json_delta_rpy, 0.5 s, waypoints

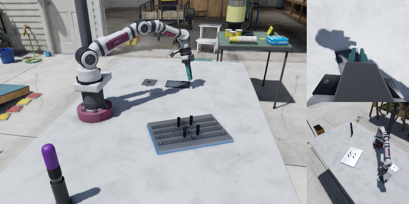R 437 375 827, 22 -12 -97, -21 -98 7, 14. Camera 501 -946 1355, -19 87 -46, 98 20 -3

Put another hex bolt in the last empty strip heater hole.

{"arm": {"position": {"x": -62.3, "y": 65.3, "z": -22.8}, "rotation": {"roll": 6.8, "pitch": 11.7, "yaw": -25.7}}}
